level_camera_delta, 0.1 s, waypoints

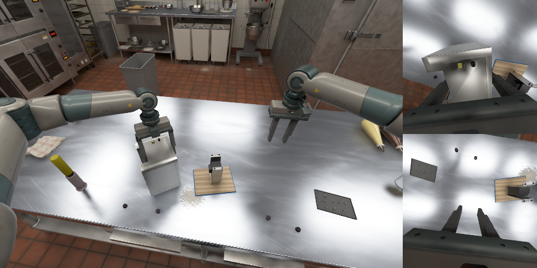R 310 503 499, 0 100 0, -99 0 16, 47. L -176 582 476, 7 98 -16, 91 0 41, 108. Camera 752, 0 69 72, 100 0 0

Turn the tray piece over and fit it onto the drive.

R500500500 L497480497500500500490
